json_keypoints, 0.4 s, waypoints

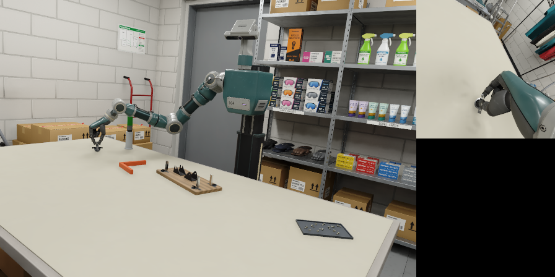R 515 -569 56, 0 0 -100, 77 -64 0, 0, tips 16 35 124, 16 56 125, 6 43 71, -10 41 63, -22 40 57. Base. Camera 1478 867 420, -79 -59 -18, -61 79 9
{"arm": {"points": [515.6, -569.2, 176.3, 507.4, -562.9, 56.3, 522.8, -575.8, 56.3], "thumb": [15.6, 34.7, 123.9], "index": [16.1, 55.9, 125.4], "middle": [6.5, 43.5, 71.0], "ring": [-9.7, 41.0, 63.4], "little": [-21.5, 39.9, 57.1]}, "base": [0.0, 0.0, 0.000]}

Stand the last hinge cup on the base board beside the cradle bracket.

{"arm": {"points": [514.7, -571.1, 182.6, 506.3, -564.6, 62.6, 521.8, -577.7, 62.6], "thumb": [15.1, 36.0, 123.8], "index": [16.0, 54.2, 124.4], "middle": [6.4, 43.5, 70.8], "ring": [-9.7, 41.1, 63.4], "little": [-21.4, 39.9, 57.0]}, "base": [0.0, -0.1, 0.000]}
